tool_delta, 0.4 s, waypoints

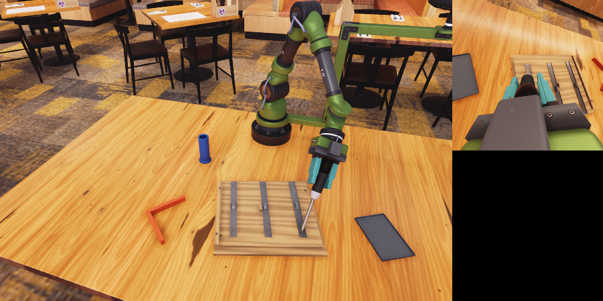R 251 581 610, -31 66 -68, -93 -37 7, 39. Camera 720, -1 60 80, 100 2 0

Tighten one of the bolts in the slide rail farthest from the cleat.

R500500501500500500490
